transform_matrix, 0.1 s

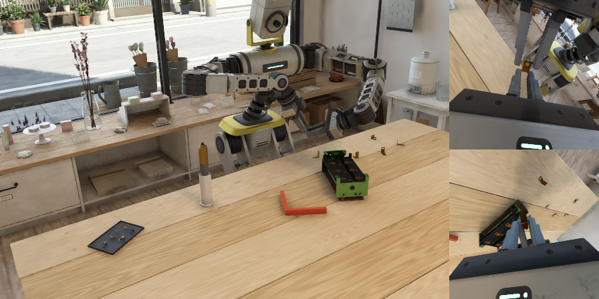R 343 -35 190, 9 49 -87, -66 68 32, 24. L 354 -13 166, -75 -49 -44, -65 69 33, 13. Base. Camera 1536 -977 760, -82 42 -40, 48 88 -5
right matrix: -0.748 -0.657 0.091 0.343 -0.541 0.684 0.489 -0.035 -0.384 0.316 -0.868 0.190; gripper: 0.024
left matrix: -0.139 -0.645 -0.751 0.354 -0.536 0.687 -0.491 -0.013 0.833 0.334 -0.441 0.166; gripper: 0.013
base: 0.000 0.000 0.000

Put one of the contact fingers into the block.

right matrix: -0.748 -0.657 0.091 0.342 -0.541 0.684 0.489 -0.041 -0.383 0.317 -0.868 0.200
left matrix: -0.139 -0.645 -0.751 0.354 -0.535 0.687 -0.491 -0.013 0.833 0.334 -0.441 0.166; gripper: 0.000
